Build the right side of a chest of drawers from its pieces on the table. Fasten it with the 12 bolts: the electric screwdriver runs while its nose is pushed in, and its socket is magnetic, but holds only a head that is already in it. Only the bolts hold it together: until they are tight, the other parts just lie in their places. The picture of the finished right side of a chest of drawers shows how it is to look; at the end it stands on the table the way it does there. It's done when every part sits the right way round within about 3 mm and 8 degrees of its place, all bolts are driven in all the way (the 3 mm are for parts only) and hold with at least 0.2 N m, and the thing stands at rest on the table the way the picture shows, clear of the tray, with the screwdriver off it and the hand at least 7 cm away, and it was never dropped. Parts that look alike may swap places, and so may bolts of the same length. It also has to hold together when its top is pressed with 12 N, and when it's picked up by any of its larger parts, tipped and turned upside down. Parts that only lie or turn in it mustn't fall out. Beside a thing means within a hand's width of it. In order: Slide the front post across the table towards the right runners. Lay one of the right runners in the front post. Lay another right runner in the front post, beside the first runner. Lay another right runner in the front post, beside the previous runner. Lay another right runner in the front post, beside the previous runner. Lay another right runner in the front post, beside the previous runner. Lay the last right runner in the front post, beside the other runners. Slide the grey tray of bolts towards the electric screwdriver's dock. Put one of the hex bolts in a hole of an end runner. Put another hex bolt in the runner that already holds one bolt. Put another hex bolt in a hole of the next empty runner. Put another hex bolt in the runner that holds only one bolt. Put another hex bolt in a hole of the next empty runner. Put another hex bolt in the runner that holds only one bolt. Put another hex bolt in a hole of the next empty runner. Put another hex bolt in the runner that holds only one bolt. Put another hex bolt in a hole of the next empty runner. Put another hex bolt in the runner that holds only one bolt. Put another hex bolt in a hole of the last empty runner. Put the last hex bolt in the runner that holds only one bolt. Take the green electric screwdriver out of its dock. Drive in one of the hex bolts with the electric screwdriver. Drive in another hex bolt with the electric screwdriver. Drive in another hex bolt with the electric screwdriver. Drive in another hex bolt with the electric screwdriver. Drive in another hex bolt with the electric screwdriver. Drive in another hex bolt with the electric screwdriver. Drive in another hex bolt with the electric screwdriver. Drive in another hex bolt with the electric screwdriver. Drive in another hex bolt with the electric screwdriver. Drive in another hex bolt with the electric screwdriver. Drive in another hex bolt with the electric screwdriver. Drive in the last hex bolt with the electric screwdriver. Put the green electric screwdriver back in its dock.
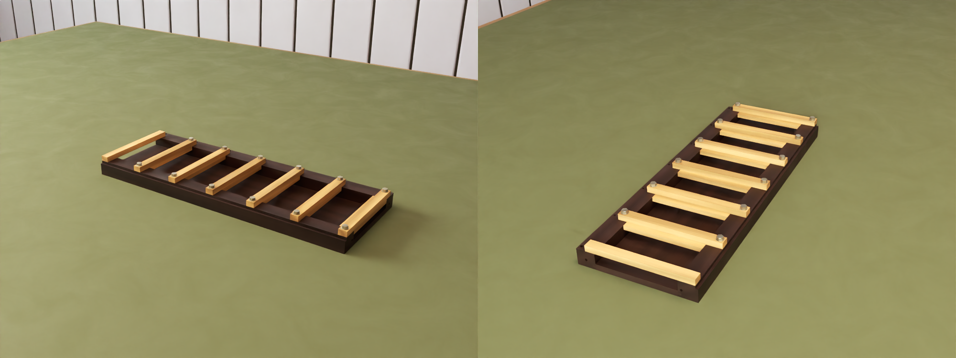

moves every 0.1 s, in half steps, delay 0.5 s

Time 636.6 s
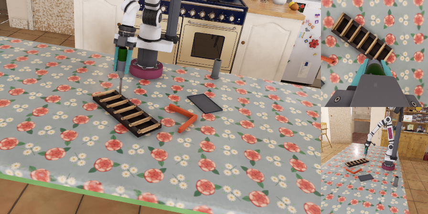C531 R476627525492597479405500532037

hold
hold
hold
R500506500
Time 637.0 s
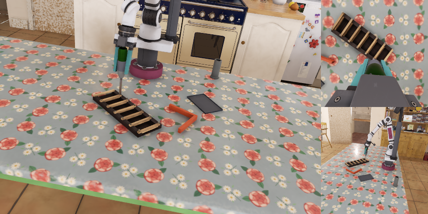C531 R476628525492597479405500532037

hold
hold
R500506500
hold
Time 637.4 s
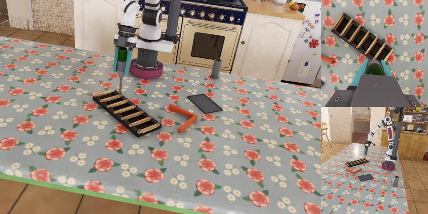C531 R476628525492597479405500532037

hold
hold
hold
hold
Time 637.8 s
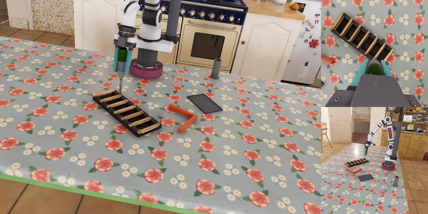C531 R476628525492597479405500532037

hold
hold
hold
hold
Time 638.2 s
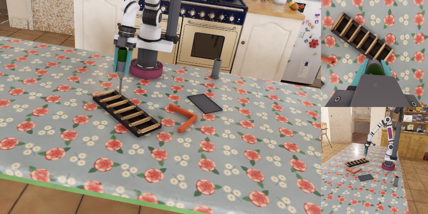C531 R476628525492597479405500532037

hold
hold
hold
hold
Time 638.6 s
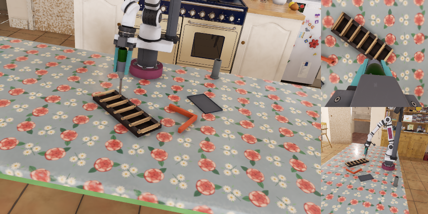C531 R476628525492597479405500532037

hold
hold
hold
hold
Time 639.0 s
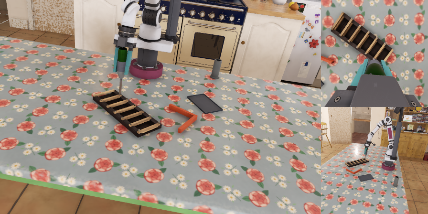C531 R476628525492597479405500532037

hold
hold
hold
hold
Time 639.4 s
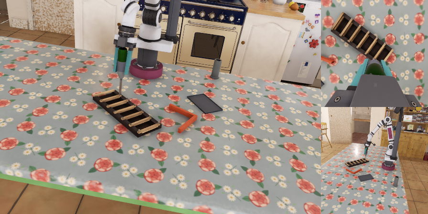C531 R476628525492597479405500532037

hold
hold
hold
hold
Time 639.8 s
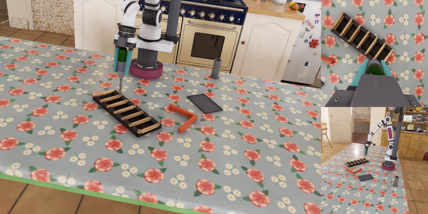C531 R476628525492597479405500532037

hold
hold
hold
hold
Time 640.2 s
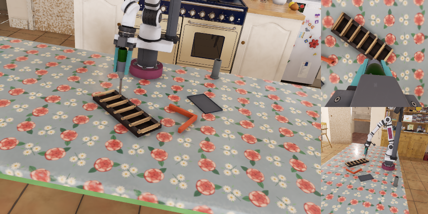C531 R476628525492597479405500532037

hold
hold
hold
hold
hold
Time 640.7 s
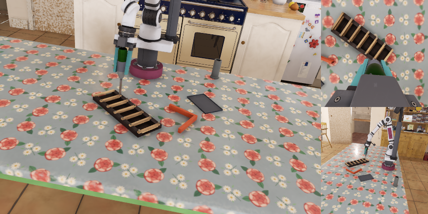C531 R476628525492597479405500532037

hold
hold
hold
hold
hold
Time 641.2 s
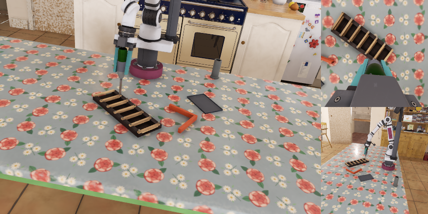C531 R476628525492597479405500532037

hold
hold
hold
hold
hold
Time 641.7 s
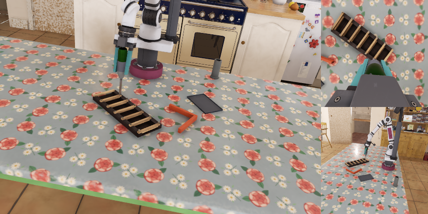C531 R476628525492597479405500532037

hold
hold
hold
hold
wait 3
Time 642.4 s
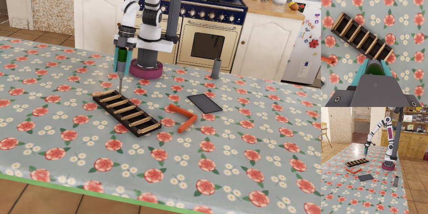C531 R476628525492597479405500532037

hold
hold
hold
hold
hold
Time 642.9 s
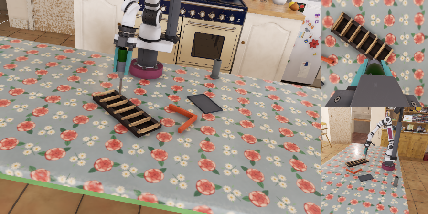C531 R476628525492597479405500532037

hold
hold
hold
hold
hold
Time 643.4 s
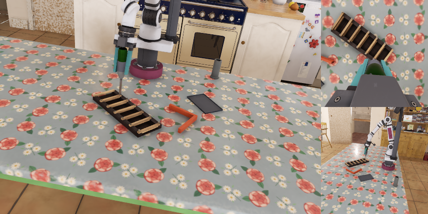C531 R476628525492597479405500532037

hold
hold
hold
hold
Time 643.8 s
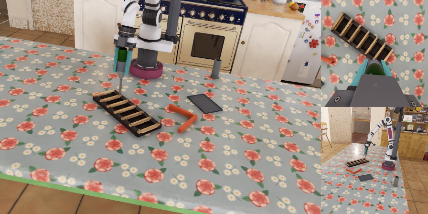C531 R476628525492597479405500532037

hold
hold
hold
hold
hold
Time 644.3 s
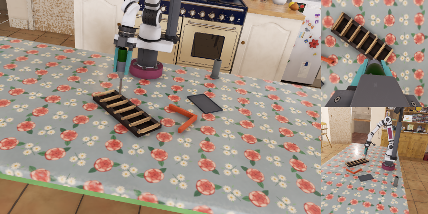C531 R476628525492597479405500532037

hold
hold
hold
hold
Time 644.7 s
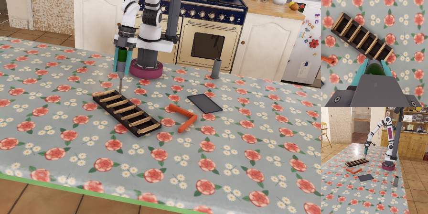C531 R476628525492597479405500532037

hold
hold
hold
hold
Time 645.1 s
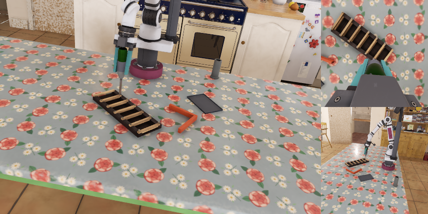C531 R476628525492597479405500532037

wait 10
R500504500
R500498500
R501494498502500501500
R507496493507500504500
R511498488509500508500
R512498486510500510500
R513498485510498510500
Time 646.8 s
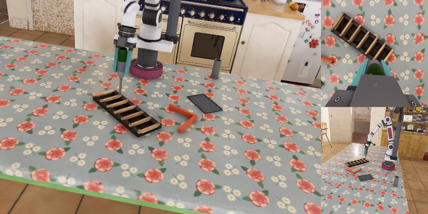C531 R476628525492597479405500532037

R513500485512498511500
R513502485510500510500
R512502486512500511500
R510502485512500511500
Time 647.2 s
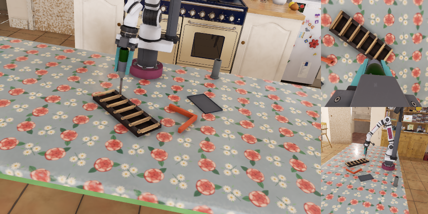C531 R477627523487598485406492532037

R512504486514500512500
R512504486512498511500
R511504488512498511500
R511502488510500510500
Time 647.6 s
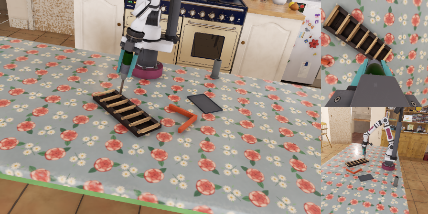C531 R480628520479598496407481530037

R510500490509500508500
R506492492509500508500
R503480495
R501470498
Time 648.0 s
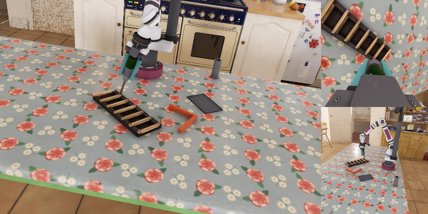C531 R482629517469595507409468527037

R499462497497498493500
R497466498492498487500
R495478497486498481500
R495484497482496476500
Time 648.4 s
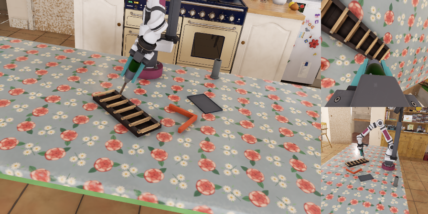C531 R484628515463592514412460525037

R497488498480494477500
R499490497479494478500
R501490498476492481500
R502494497477492484500
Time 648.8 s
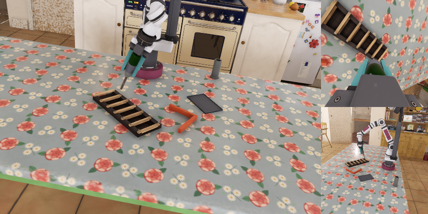C531 R483621515469595509409468525036

R504500498479494488500
R503508499484496492500
R502516501
R502514501
